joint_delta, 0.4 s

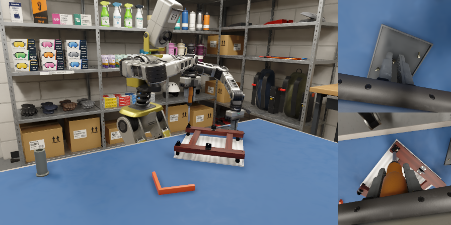R joints 90 24 -81 119 -85 98 -70, 321 -40 217, 0 0 -100, 26 97 0, 35. L joints 76 38 -99 84 81 -71 -149, 483 201 15, 0 0 -100, -30 -95 0, 11. Torso joints 386. Base. Camera 1036 -1170 507, -58 77 -26, 80 60 1

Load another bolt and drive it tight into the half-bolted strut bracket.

R501500501501501501501466 L510514504526502487510501
